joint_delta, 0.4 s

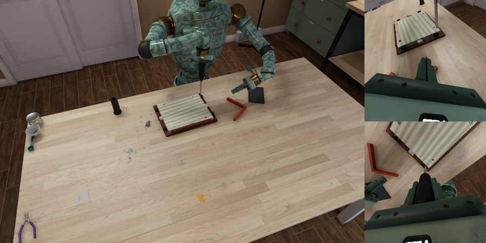R joints 111 35 -81 116 -122 123 70, 442 -120 208, 0 0 -100, -50 -86 0, 33. L joints 62 31 -48 86 131 -86 113, 538 48 89, -15 -85 -51, -84 37 -39, 2. Torso joints 212. Base. Camera 1466 -570 1030, -64 20 -74, 32 95 -1

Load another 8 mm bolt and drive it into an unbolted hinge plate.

R501500500500500501500467 L424490527558475673655498 B500500500
